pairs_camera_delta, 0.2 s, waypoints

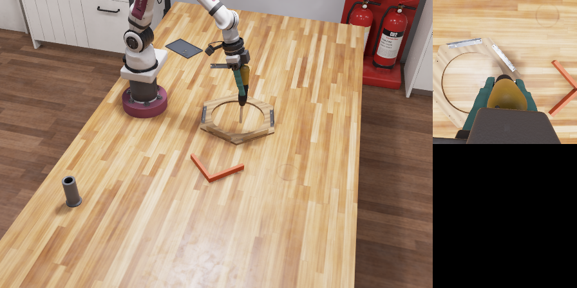R 91 -183 1575, 24 79 56, -32 61 -73, 31. Camera 1107, 2 -75 -66

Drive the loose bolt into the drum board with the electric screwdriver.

position x=+48 y=-16 z=+26 rotation rx=+0.7 ry=-5.5 rz=-6.2 grip=-31
